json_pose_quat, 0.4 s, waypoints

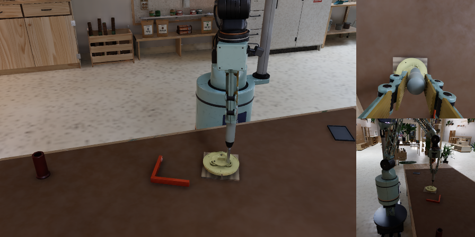R 538 -228 236, 3 5 -100, 86 -51 0, 36. Base. Camera 1366 -654 736, -83 25 -49, 29 96 0
{"arm": {"position": [0.538, -0.228, 0.236], "rotation": [0.012, -0.869, -0.495, -0.025], "gripper": 0.036}, "base": [0.000, 0.000, 0.000]}

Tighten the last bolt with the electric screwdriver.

{"arm": {"position": [0.538, -0.228, 0.232], "rotation": [0.012, -0.869, -0.494, -0.024], "gripper": 0.024}}
